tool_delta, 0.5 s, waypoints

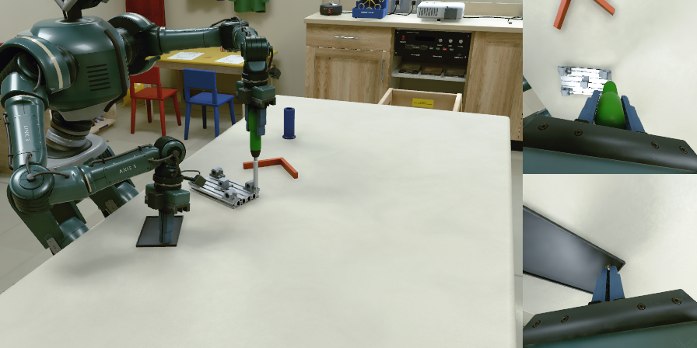R -234 664 1173, -9 98 -20, 74 -7 -67, 3. L -21 479 1418, -1 100 0, 62 1 -78, 36. Base. Camera 682, 0 39 92, 100 1 0

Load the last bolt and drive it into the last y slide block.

R500499460500505500497 L500500504500500500490
